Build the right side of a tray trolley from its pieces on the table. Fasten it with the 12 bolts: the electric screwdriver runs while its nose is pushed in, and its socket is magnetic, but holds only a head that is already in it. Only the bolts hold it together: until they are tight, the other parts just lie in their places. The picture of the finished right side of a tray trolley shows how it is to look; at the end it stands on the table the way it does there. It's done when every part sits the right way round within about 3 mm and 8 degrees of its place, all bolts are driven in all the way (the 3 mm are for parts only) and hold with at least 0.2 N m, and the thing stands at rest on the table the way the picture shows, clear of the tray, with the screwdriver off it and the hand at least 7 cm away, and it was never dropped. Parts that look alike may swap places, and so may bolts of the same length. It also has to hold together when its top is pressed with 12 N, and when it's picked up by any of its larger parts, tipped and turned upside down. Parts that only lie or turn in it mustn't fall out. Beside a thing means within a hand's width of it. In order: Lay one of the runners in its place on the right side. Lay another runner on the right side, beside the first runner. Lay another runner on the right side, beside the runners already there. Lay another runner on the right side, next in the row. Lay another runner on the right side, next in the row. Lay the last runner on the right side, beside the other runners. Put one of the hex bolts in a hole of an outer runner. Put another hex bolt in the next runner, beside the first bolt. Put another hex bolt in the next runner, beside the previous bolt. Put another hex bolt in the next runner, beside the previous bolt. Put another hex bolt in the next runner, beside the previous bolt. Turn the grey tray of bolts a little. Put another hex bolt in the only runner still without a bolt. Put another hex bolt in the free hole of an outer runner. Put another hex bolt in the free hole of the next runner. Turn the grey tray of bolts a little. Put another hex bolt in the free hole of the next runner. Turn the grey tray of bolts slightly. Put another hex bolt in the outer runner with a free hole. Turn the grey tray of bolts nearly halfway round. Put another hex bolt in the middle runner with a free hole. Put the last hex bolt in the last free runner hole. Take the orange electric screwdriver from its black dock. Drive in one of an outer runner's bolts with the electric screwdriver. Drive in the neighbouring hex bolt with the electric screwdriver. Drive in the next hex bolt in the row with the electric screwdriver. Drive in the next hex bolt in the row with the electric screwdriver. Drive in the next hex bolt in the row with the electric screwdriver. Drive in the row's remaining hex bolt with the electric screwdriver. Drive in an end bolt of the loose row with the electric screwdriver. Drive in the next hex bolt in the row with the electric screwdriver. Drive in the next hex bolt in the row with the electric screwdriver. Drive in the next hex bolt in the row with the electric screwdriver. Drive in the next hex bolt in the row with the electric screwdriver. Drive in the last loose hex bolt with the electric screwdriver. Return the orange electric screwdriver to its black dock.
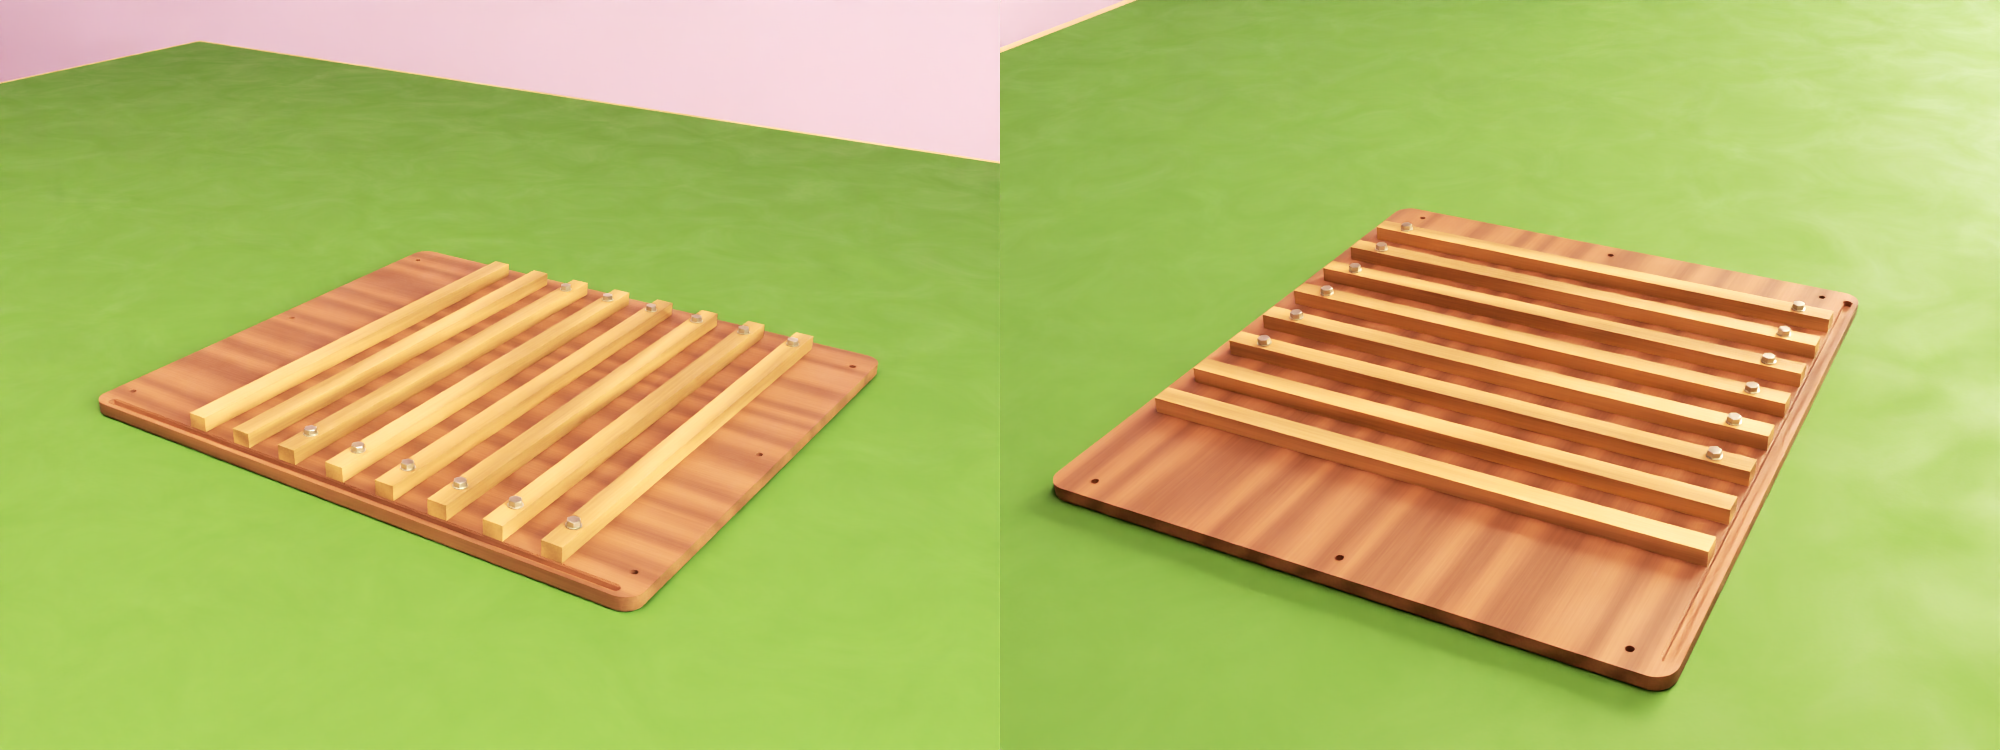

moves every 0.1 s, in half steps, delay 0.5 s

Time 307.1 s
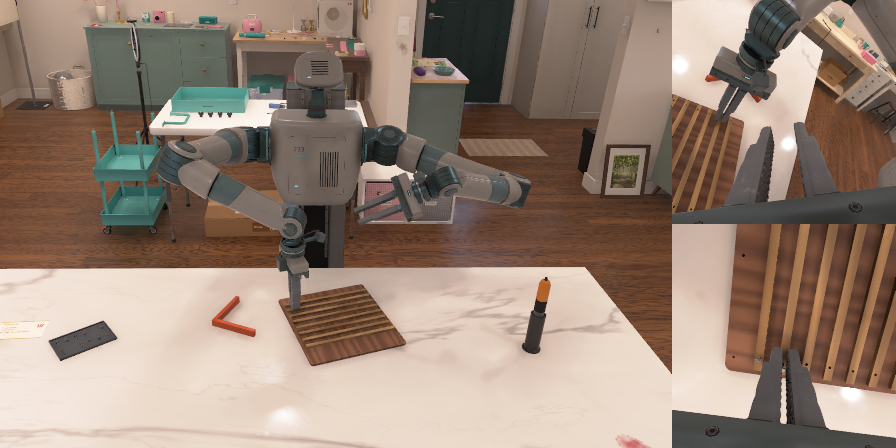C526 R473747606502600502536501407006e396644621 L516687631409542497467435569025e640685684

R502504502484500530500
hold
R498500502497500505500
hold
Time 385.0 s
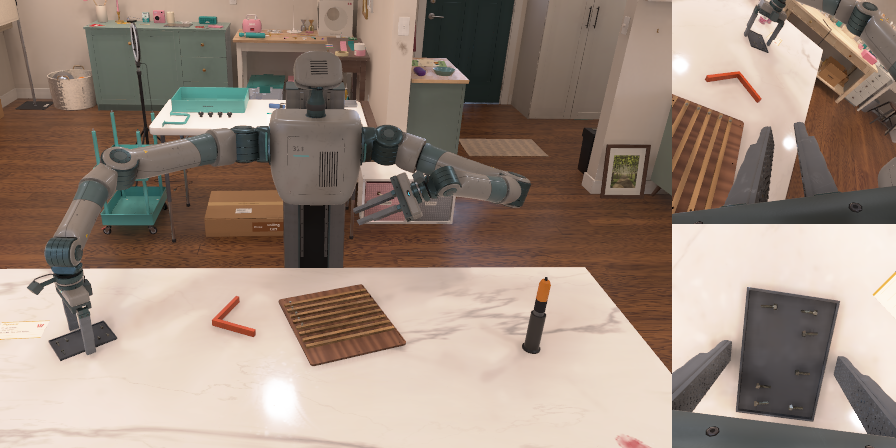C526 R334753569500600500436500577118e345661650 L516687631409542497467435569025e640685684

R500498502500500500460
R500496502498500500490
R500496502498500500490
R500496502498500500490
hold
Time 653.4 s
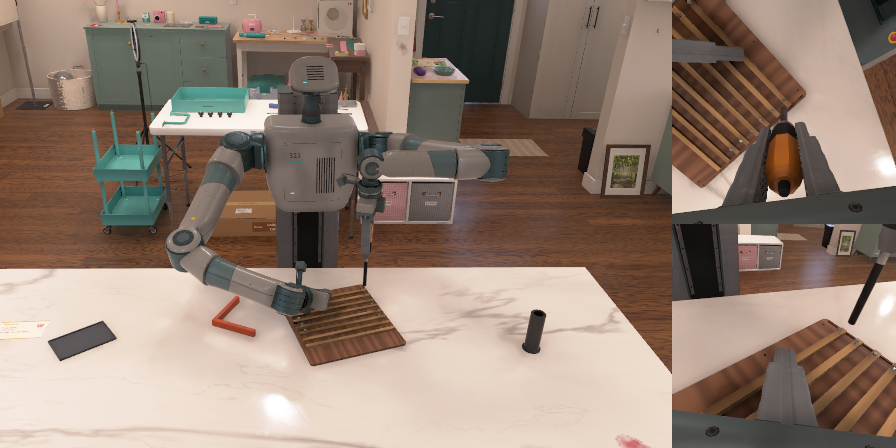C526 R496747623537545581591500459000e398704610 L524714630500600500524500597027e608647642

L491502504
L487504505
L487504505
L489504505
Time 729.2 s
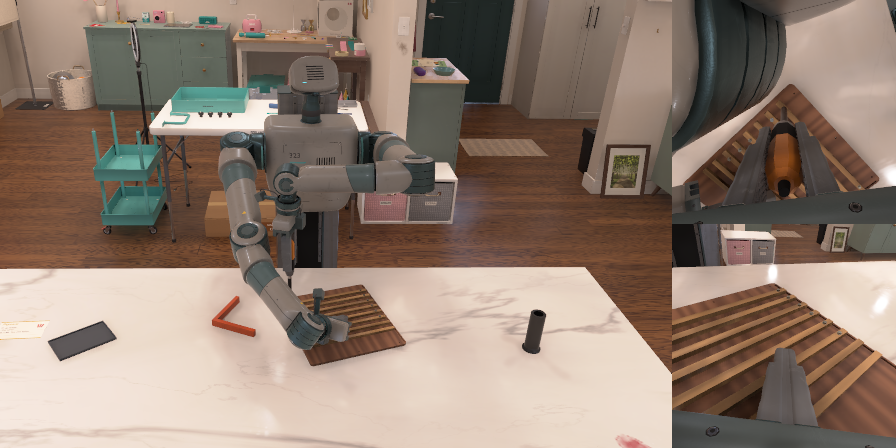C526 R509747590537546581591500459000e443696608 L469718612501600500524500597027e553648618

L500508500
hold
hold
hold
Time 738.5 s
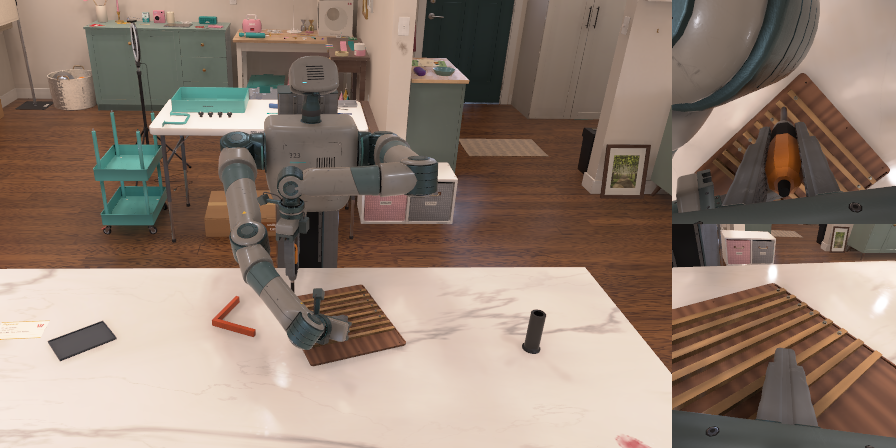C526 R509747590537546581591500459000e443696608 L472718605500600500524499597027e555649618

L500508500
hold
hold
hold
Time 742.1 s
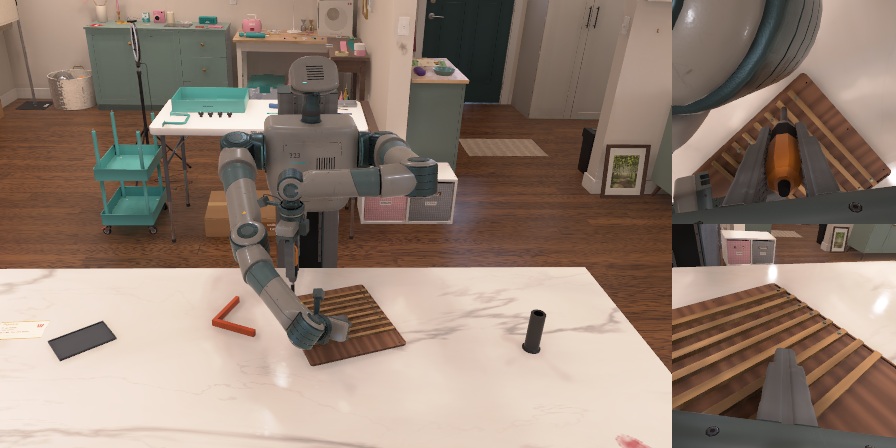C526 R509747590537546581591500459000e443696608 L472719605500600501524499597027e555649618

hold
hold
hold
hold
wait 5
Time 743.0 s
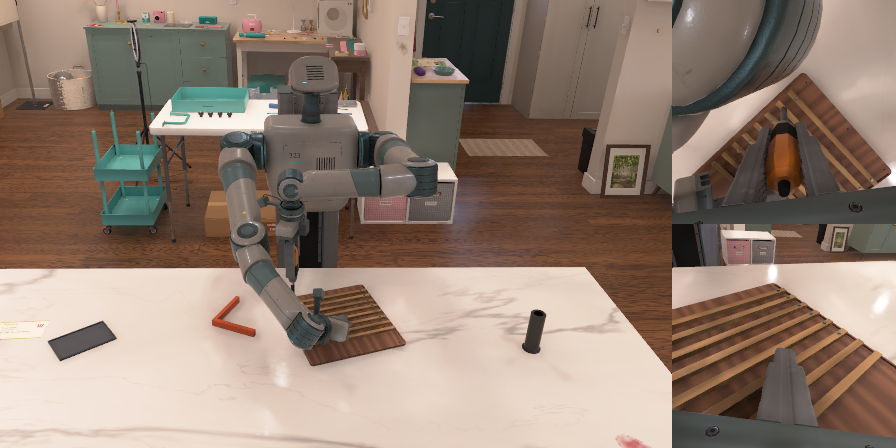C526 R509747590537546581591500459000e443696608 L472719605500600501524499597027e555650618

hold
hold
hold
hold
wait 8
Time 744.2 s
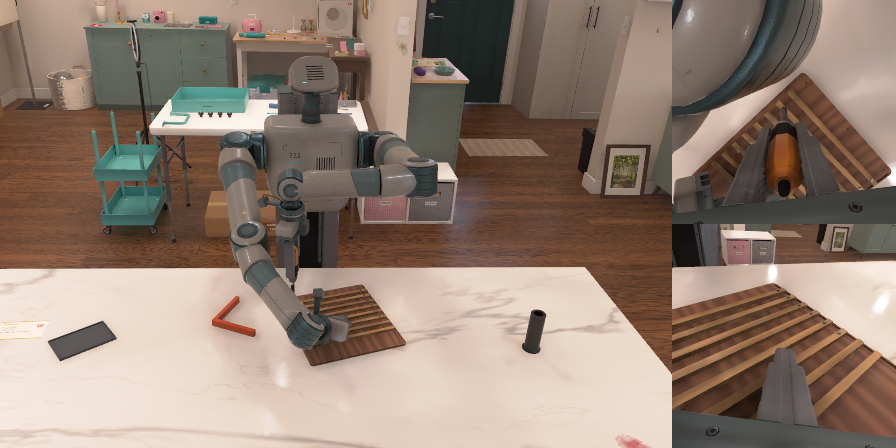C526 R509747590537546581591500459000e443696608 L472719605500600501524499597027e555650618

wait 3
L500500500
L500494502
L500486500
L500480500
L503474495
L508472488
L518480480
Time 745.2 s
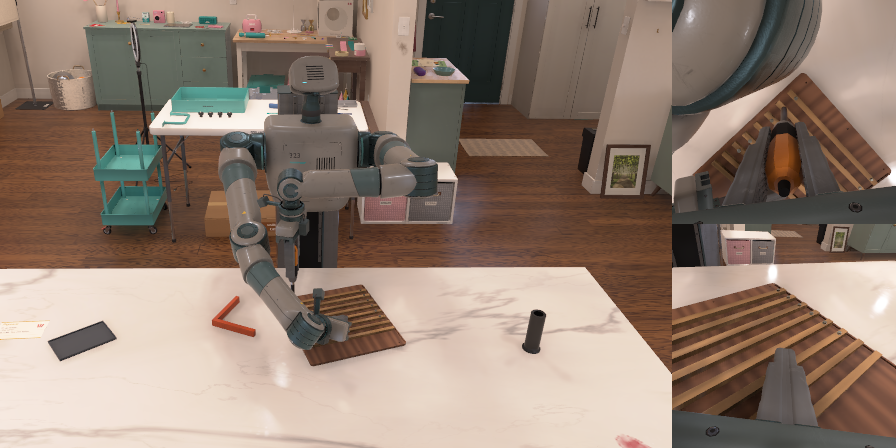C526 R509747590537546581591500459000e443696608 L472719605500600501524499597027e555649618

L526486470
L527490467
L522494472
L513496485
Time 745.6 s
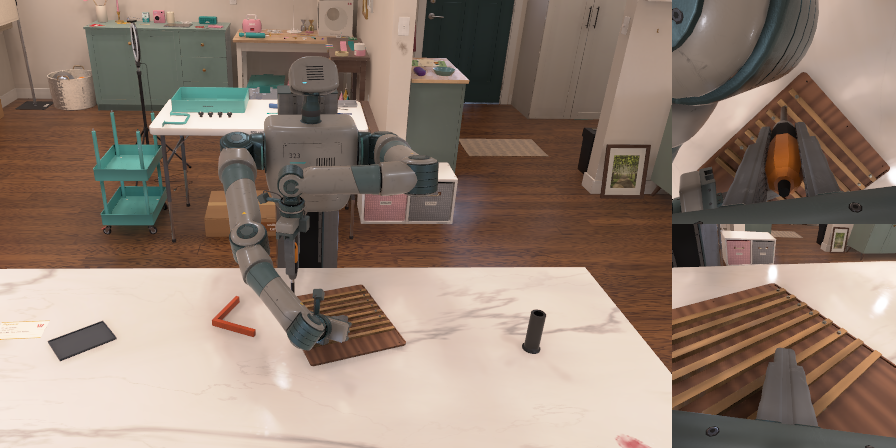C526 R509747590537546581591500459000e443696608 L472716604500600500524500597027e555648618

hold
hold
hold
hold
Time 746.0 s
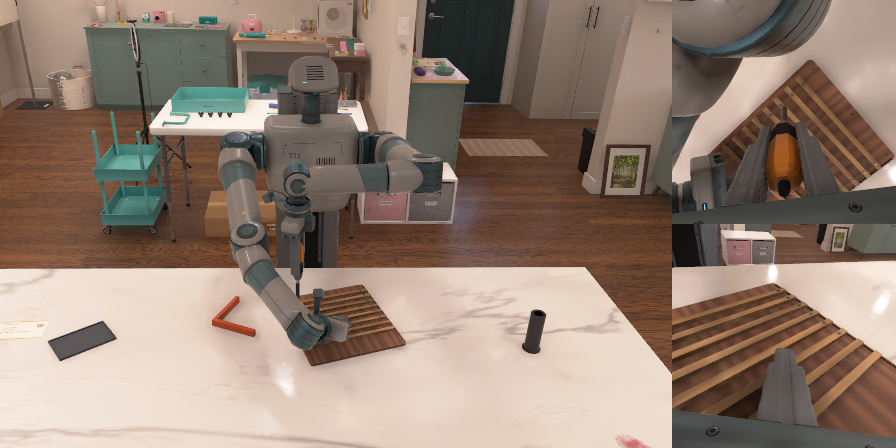C526 R509747590537546581591500459000e443696608 L476714599500600500524500597027e558647619

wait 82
L497500503
L493502504
L489502505
L489502505
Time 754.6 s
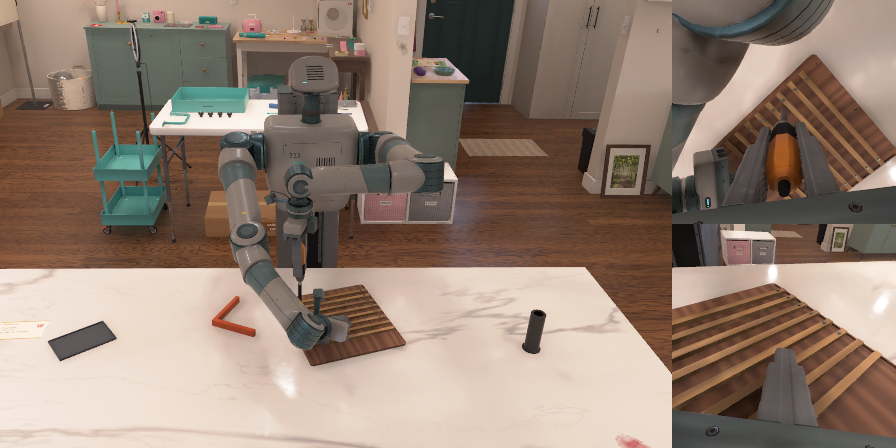C526 R509747590537546581591500459000e443696608 L477714597500600500524500597027e559647619

L489502505
L491504504
L492502502
L497504503
L498504502
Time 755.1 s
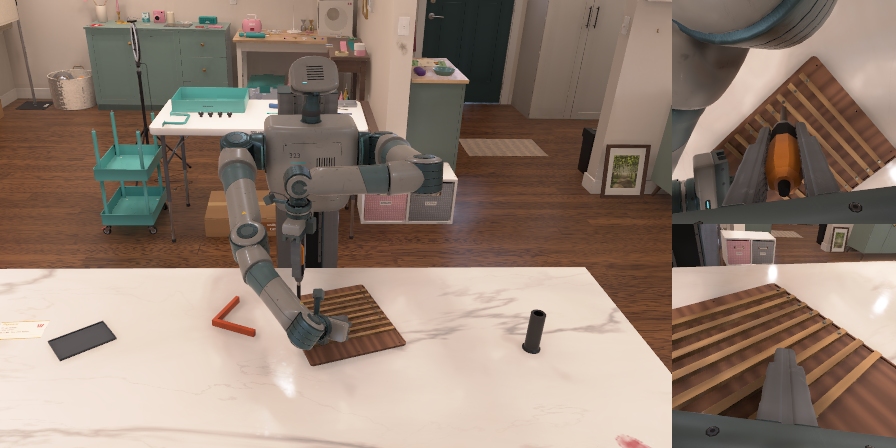C526 R509747590537546581591500459000e443696608 L476714598500600500524500597027e558648619

L500504502
L500504502
hold
L500502502
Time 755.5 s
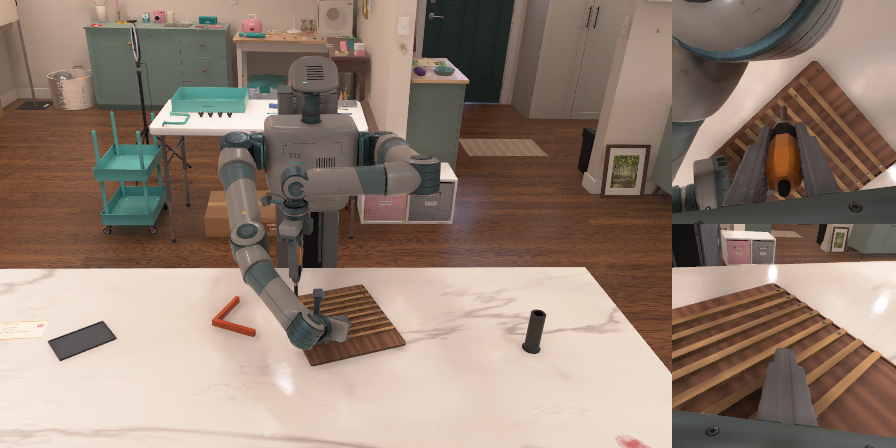C526 R509747590537546581591500459000e443696608 L474715598500600500524500597027e556648618

L500502502
L502504502
hold
hold
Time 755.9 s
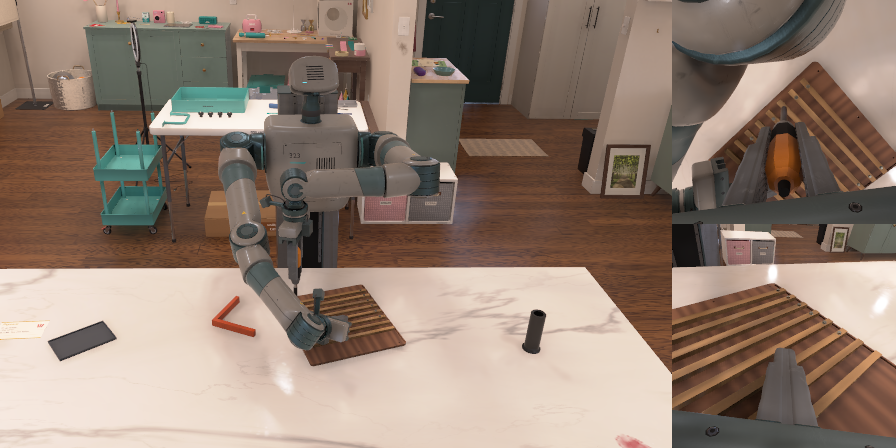C526 R509747590537546581591500459000e443696608 L474717598500600500524500597027e556649618

L500504500
hold
L500506500
hold
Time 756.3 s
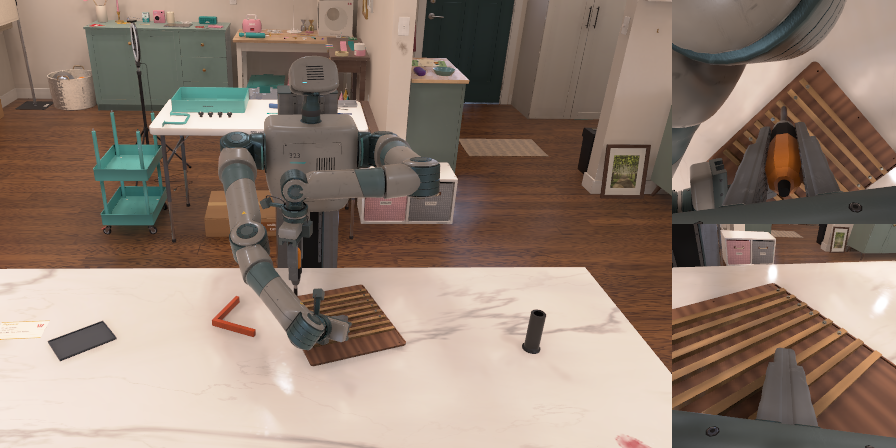C526 R509747590537546581591500459000e443696608 L474717598500600500524500597027e556649618

L500508502
hold
L500508500
hold
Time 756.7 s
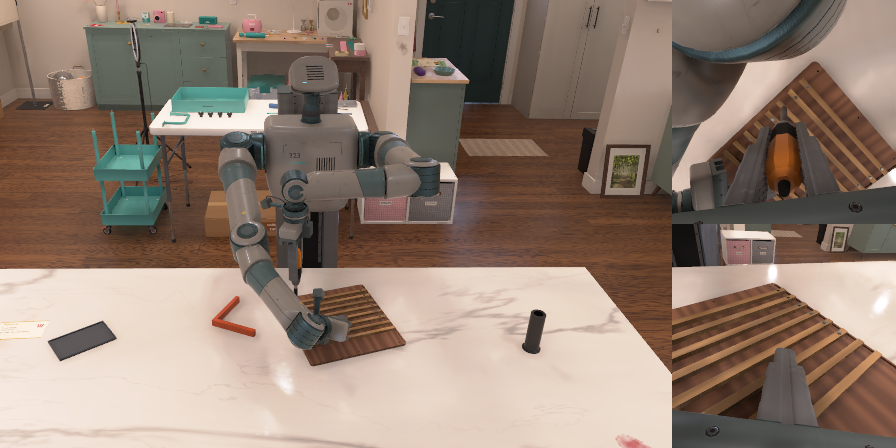C526 R509747590537546581591500459000e443696608 L474717598500600501524499597027e557650618

hold
hold
hold
L500506500
hold
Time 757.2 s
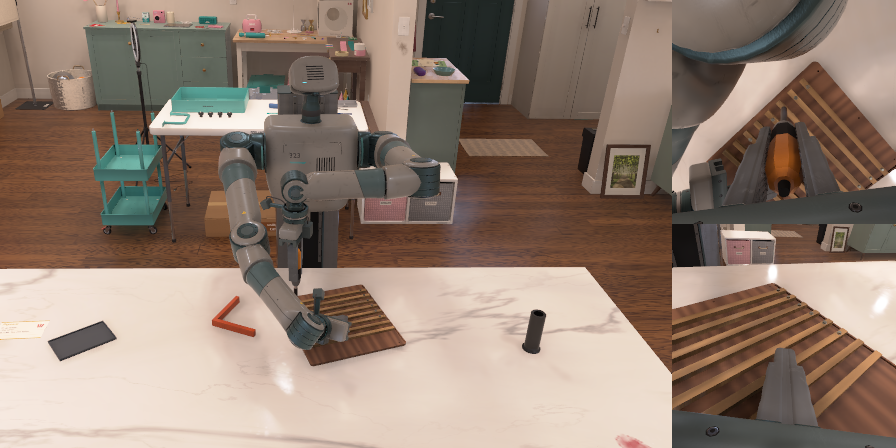C526 R509747590537546581591500459000e443696608 L474718598500600500524500597027e557650618

L500508500
hold
hold
L500508502
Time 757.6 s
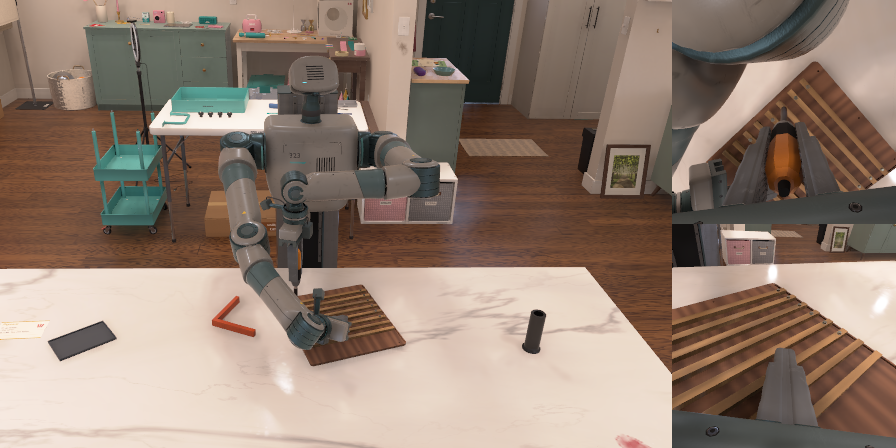C526 R509747590537546581591500459000e443696608 L474718598500600501524499597027e556650618

hold
hold
hold
hold
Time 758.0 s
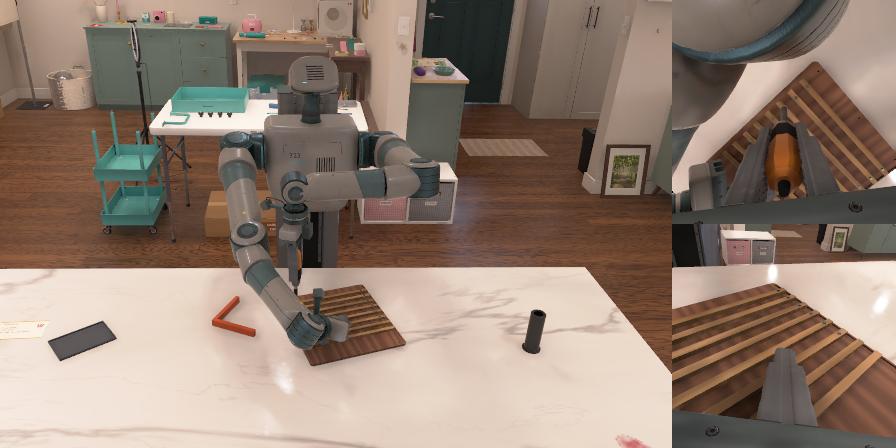C526 R509747590537546581591500459000e443696608 L474718598500600501524499597027e556650618

hold
hold
hold
hold
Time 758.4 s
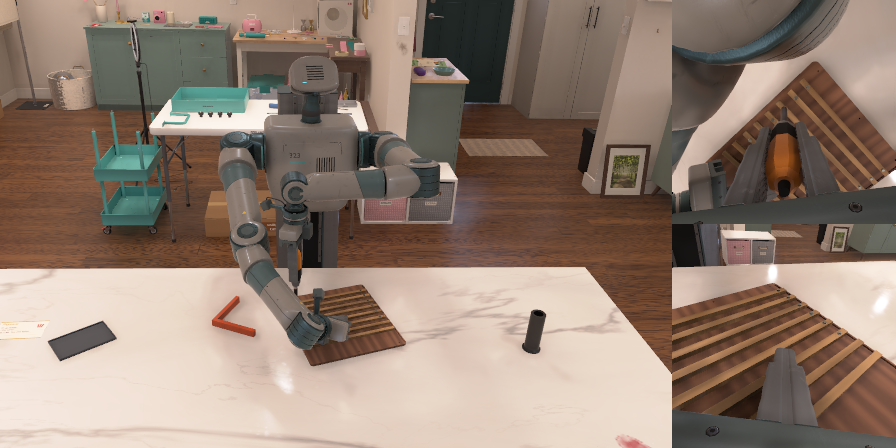C526 R509747590537546581591500459000e443696608 L474718598500600500524500597027e556650618

hold
hold
hold
L500508500
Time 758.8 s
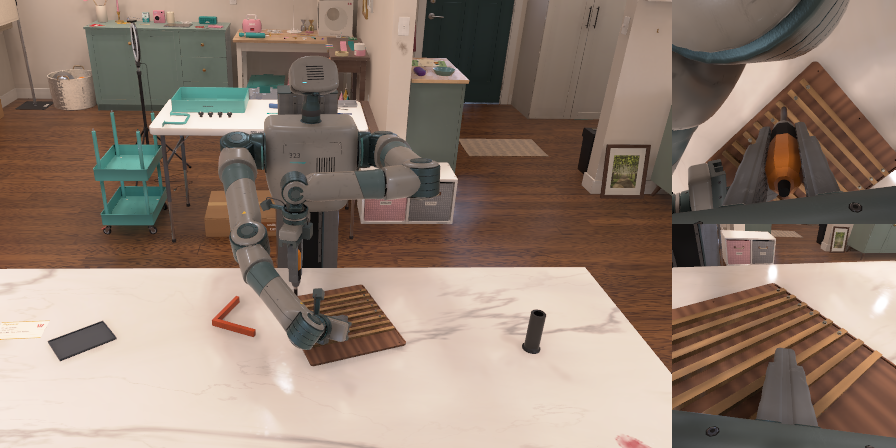C526 R509747590537546581591500459000e443696608 L474719598500600500524500597027e557650618

hold
hold
hold
hold
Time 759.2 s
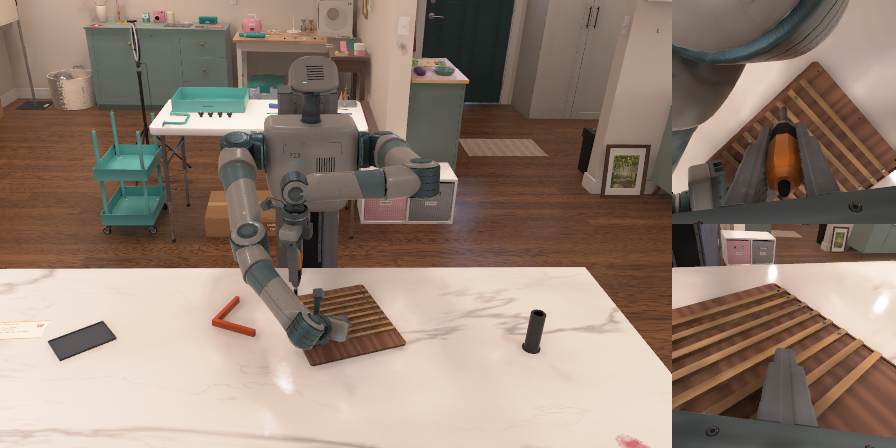C526 R509747590537546581591500459000e443696608 L474719598500600500524500597027e557650618

L500506502
hold
hold
hold
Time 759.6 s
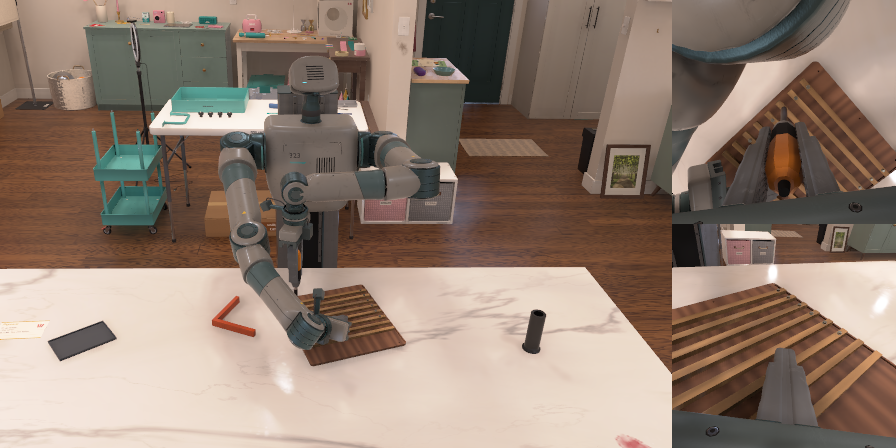C526 R509747590537546581591500459000e443696608 L474719598500600501524499597027e556650618

L500506500
hold
hold
hold
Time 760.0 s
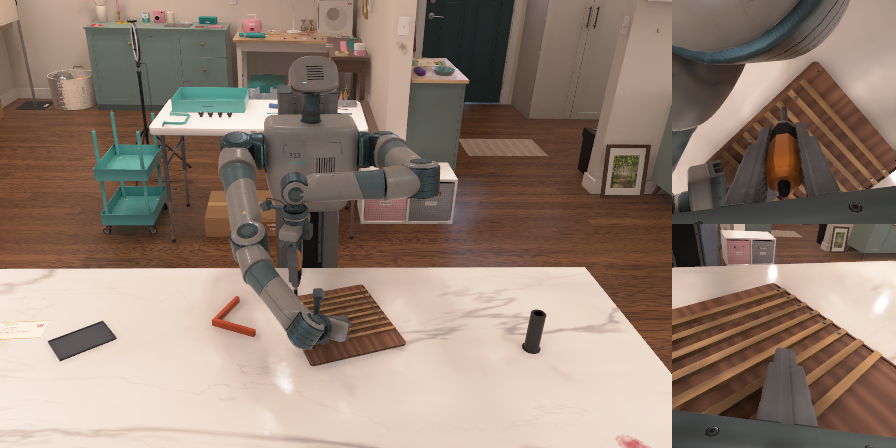C526 R509747590537546581591500459000e443696608 L474719598500600500524500597027e557650618

L500506502
hold
hold
hold
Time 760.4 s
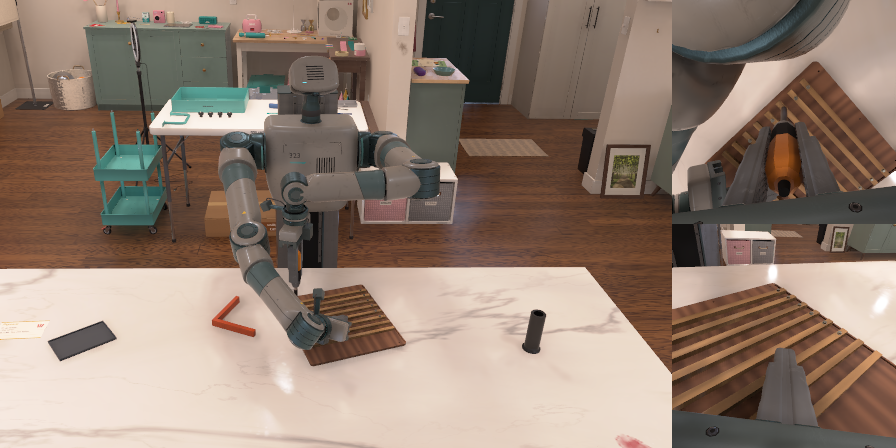C526 R509747590537546581591500459000e443696608 L474719598500600501524499597027e557651618

hold
hold
hold
hold
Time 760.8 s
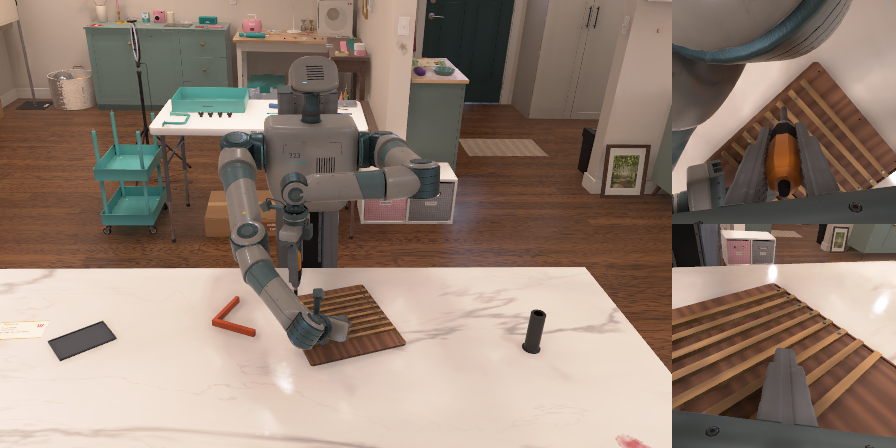C526 R509747590537546581591500459000e443696608 L474719598500600500524500597027e557651618

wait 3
L498500502
L498494500
L500484500
L502480500
L507472494498500500500
L513474487
L521480475
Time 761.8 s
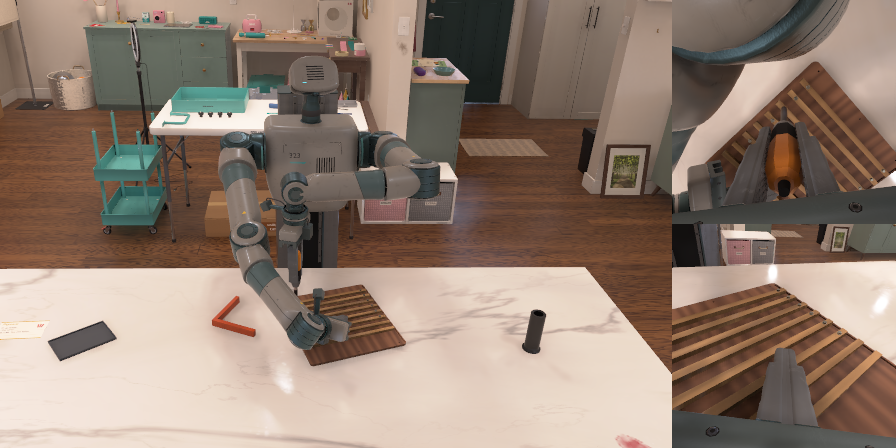C526 R509747590537546581591500459000e443696608 L474719598500600500524500597027e557650618

L525486468
L523490468
L517494478
hold
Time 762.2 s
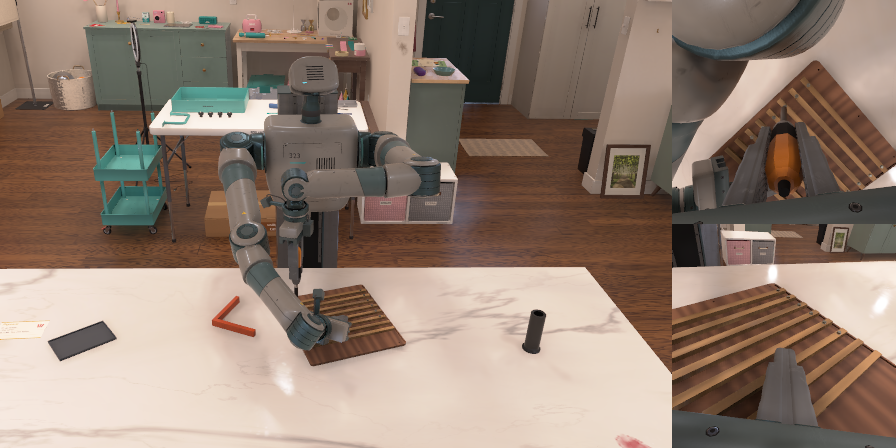C526 R509747590537546581591500459000e443696608 L475716597500600500524500597027e557649618

L503498497
hold
hold
hold
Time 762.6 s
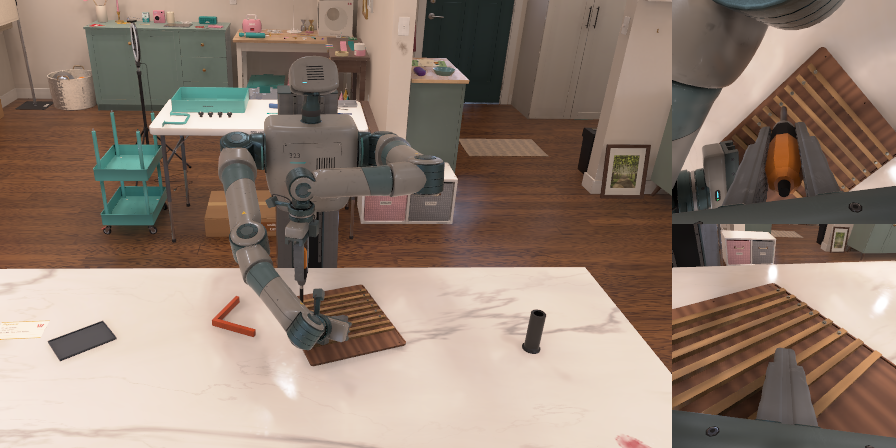C526 R509747590537546581591500459000e443696608 L479714592500600500524500597027e559648619

hold
hold
hold
hold
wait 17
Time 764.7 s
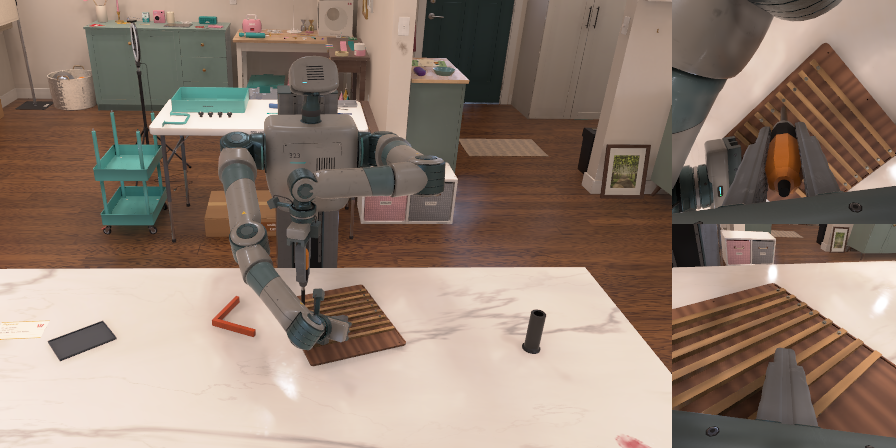C526 R509747590537546581591500459000e443696608 L480714591500600500524500597027e560648619

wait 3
L497498503
L493500504
L489502507
L487502507
L487504507
L489504505
L493504504
L497504503
L500504502
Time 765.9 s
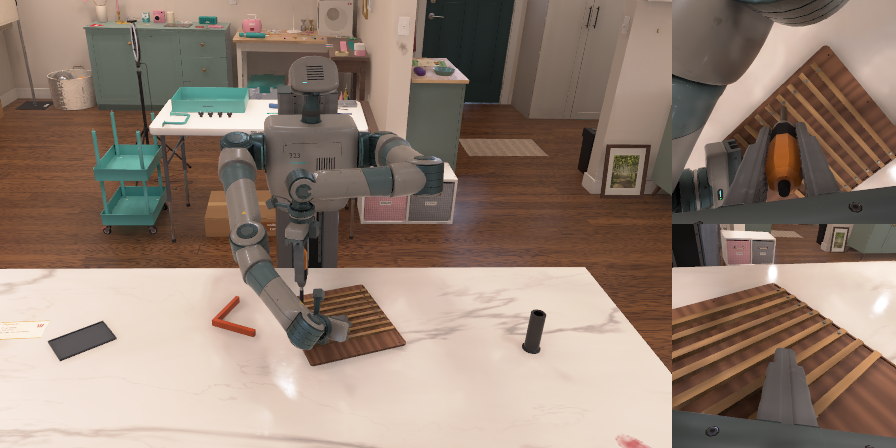C526 R509747590537546581591500459000e443696608 L478714591500600500524500597027e559648619

L500504502
L500504502
L500504502
L500502500
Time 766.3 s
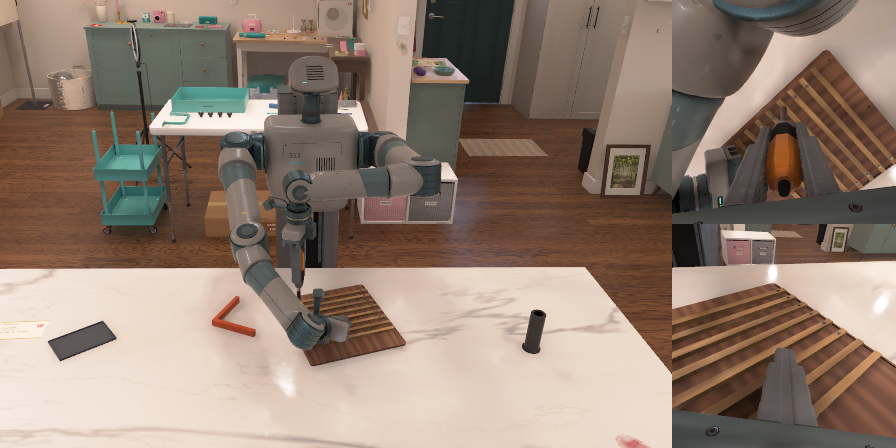C526 R509747590537546581591500459000e443696608 L477715592500600500524500597027e557649618

L502502500
L500502500
L500502502
hold
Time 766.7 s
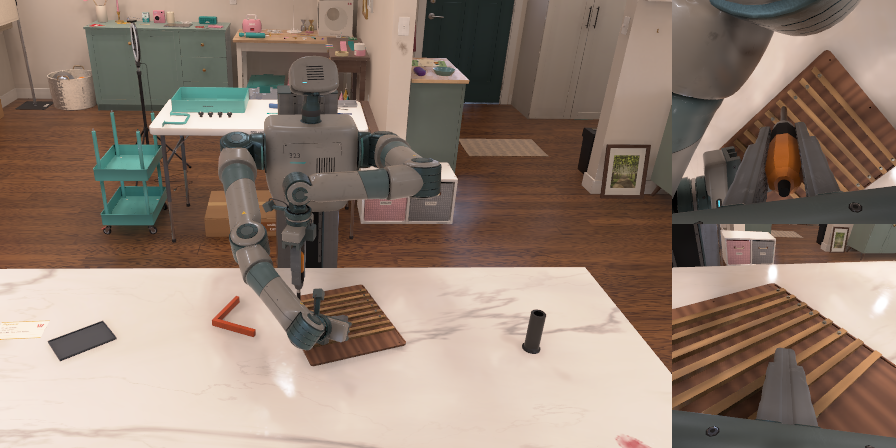C526 R509747590537546581591500459000e443696608 L477717592500600500524500597027e557650618

L500504502
hold
L500508500
hold
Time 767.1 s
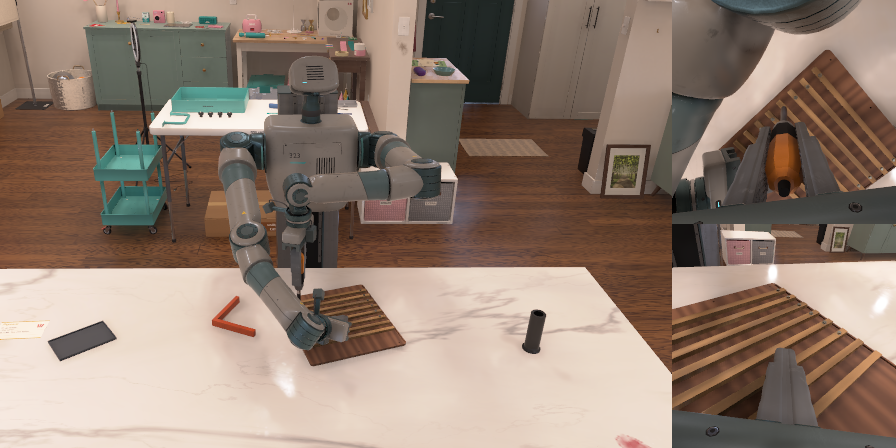C526 R509747590537546581591500459000e443696608 L477717592500600500524500597027e557650618

L500508500
L500508500
hold
hold
hold
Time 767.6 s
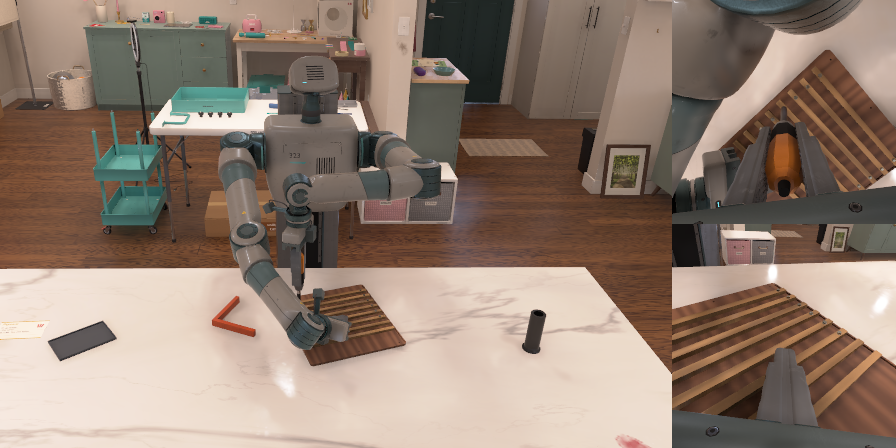C526 R509747590537546581591500459000e443696608 L477717592500600500524500597027e557650618

hold
L502506500
hold
hold
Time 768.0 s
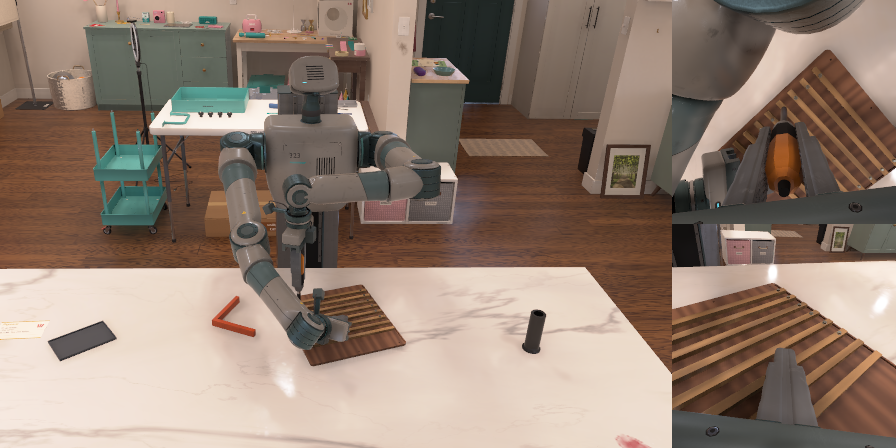C526 R509747590537546581591500459000e443696608 L477718592500600500524500597027e557651618

L500506502
hold
L500508502
hold
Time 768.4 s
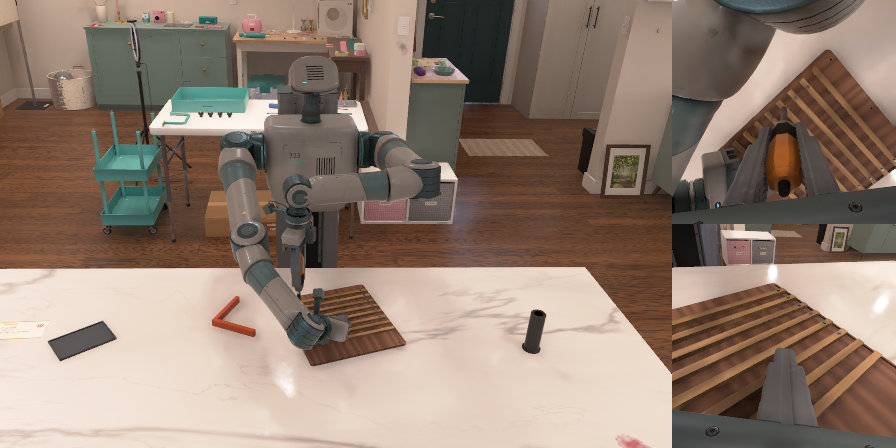C526 R509747590537546581591500459000e443696608 L477718592500600500524500597027e557651618

hold
hold
hold
hold
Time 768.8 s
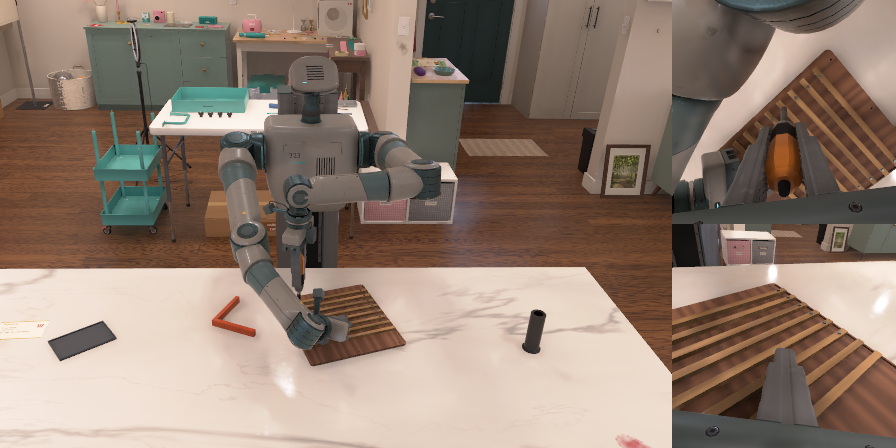C526 R509747590537546581591500459000e443696608 L477718592500600500524500597027e557651618

hold
L500506500
hold
hold
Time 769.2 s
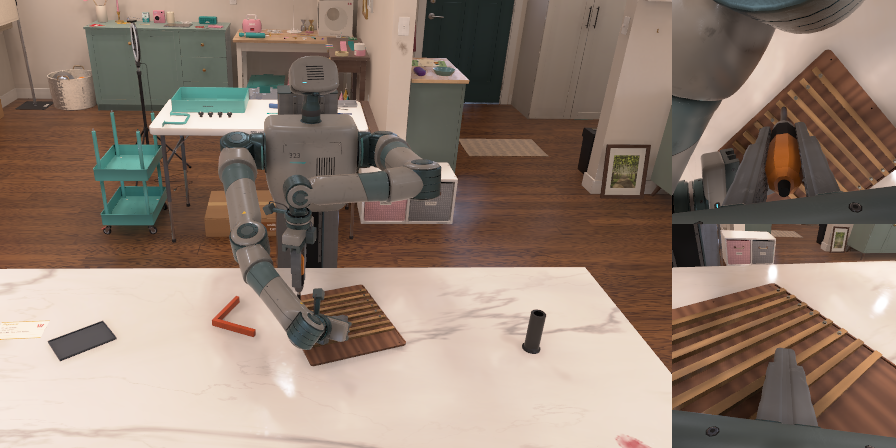C526 R509747590537546581591500459000e443696608 L477718592500600500524500597027e557651618

hold
L500506502
hold
hold
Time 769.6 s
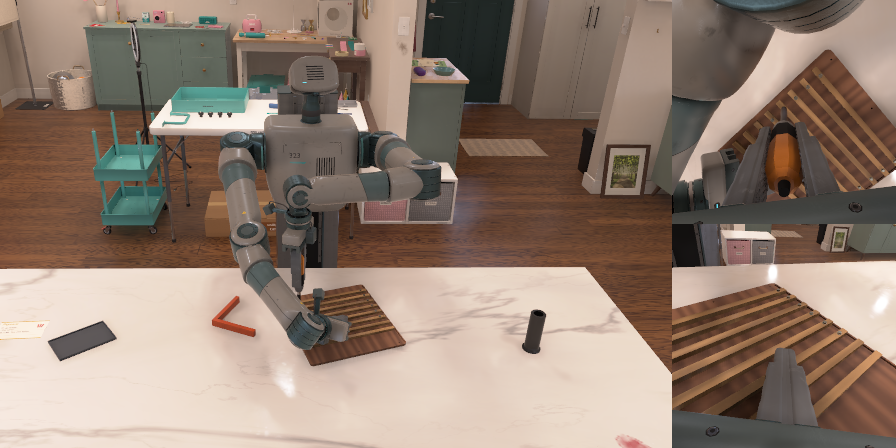C526 R509747590537546581591500459000e443696608 L477718592500600500524500597027e557651618

hold
L500506500
hold
L500508500
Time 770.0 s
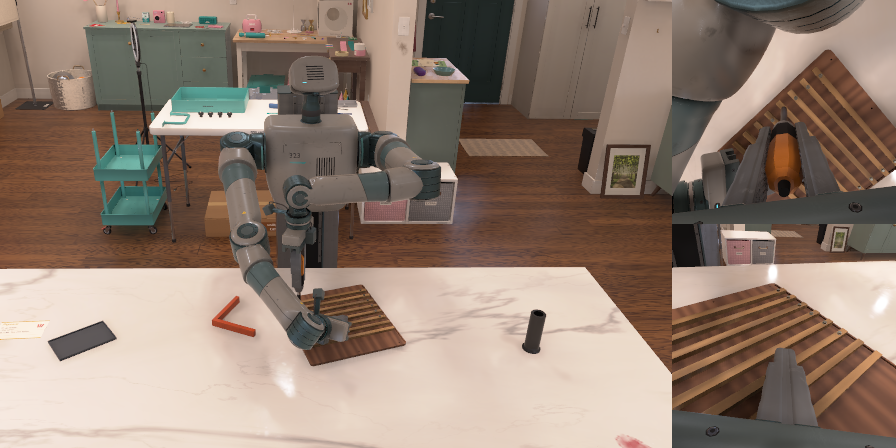C526 R509747590537546581591500459000e443696608 L477719592500600500524500597027e557651618

hold
hold
hold
hold
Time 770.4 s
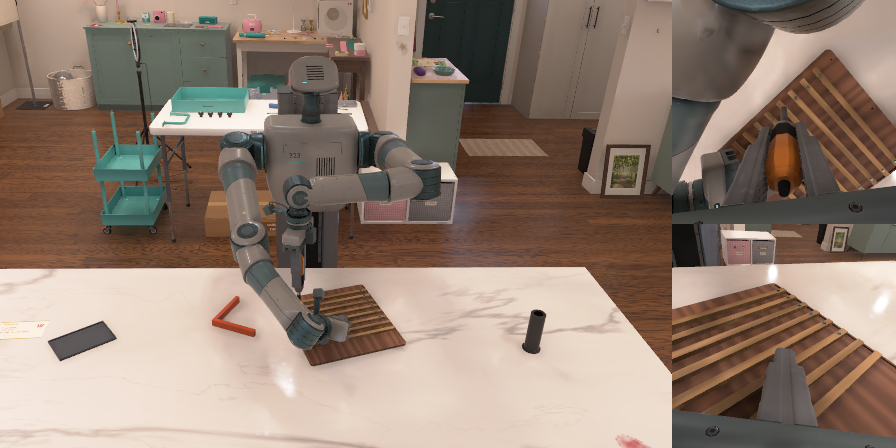C526 R509747590537546581591500459000e443696608 L477719592500600500524500597027e557651618

L500508502
hold
hold
hold
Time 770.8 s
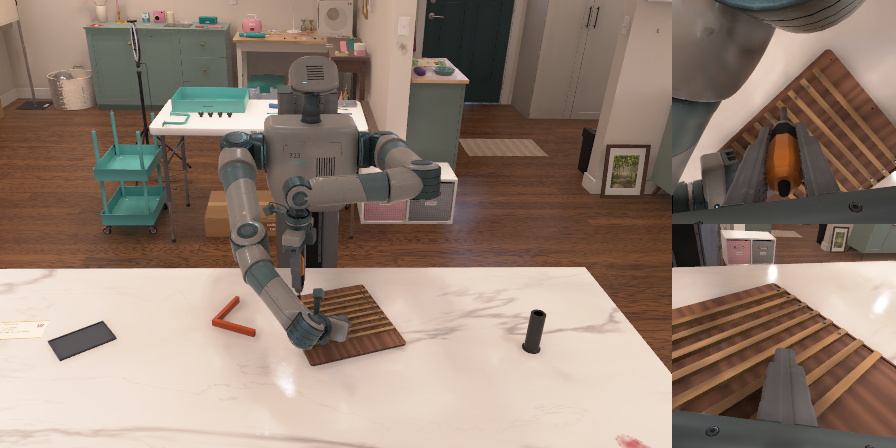C526 R509747590537546581591500459000e443696608 L477719592500600500524500597027e557651618

hold
hold
hold
hold
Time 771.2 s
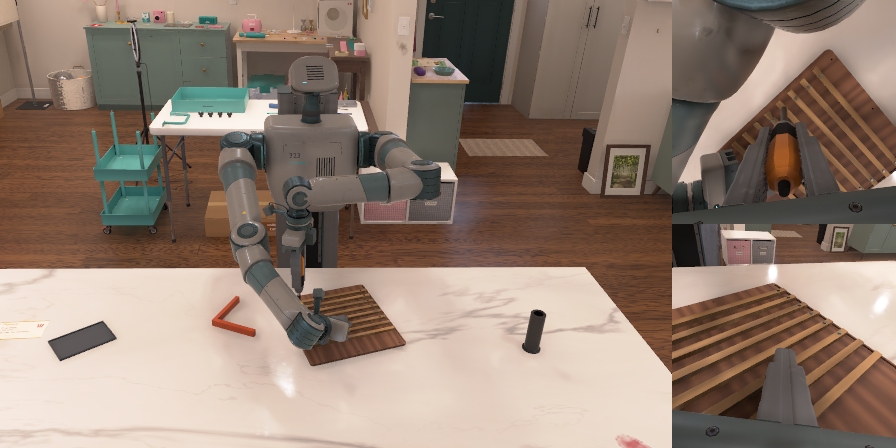C526 R509747590537546581591500459000e443696608 L477719592500600500524500597027e557651618

hold
hold
hold
hold
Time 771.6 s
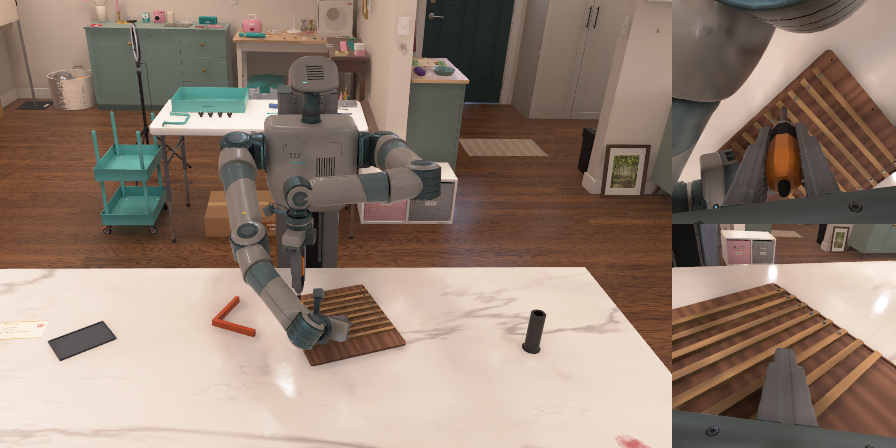C526 R509747590537546581591500459000e443696608 L477719592500600500524500597027e557652618

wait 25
L500500502
L500494502e498492502
L500484500
L502480498
L506472492
L513470485
L521480475
